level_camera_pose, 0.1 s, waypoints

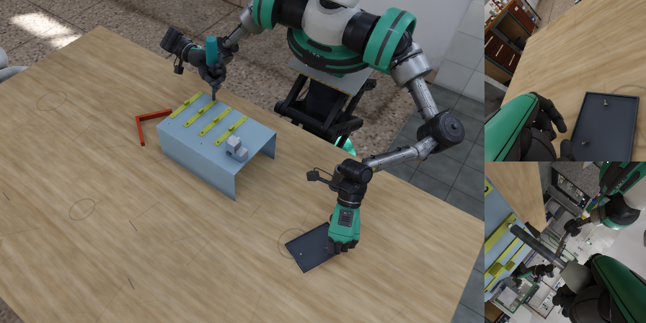R -81 763 884, 22 10 -97, 97 12 23, 0, tips 15 52 119, 23 44 123, 5 36 118, -9 39 72, -22 37 69. L 234 969 485, 0 100 0, 25 0 97, 2, tips 17 -34 106, 18 -60 108, 6 -43 74, -10 -40 66, -21 -39 60. Base. Camera 1013, -1 78 62, 100 1 0
R480691471522510403597512523000t500500500i500500500m500500500r500500500l500500500 L558742371500600500525500597002t500500500i500500500m500500500r500500500l500500500 B500500500

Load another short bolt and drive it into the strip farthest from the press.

R480688471522512403596513523000t514522486i490477484m499495497r500501494l500502490 L559742371499600500525500597002i499500500
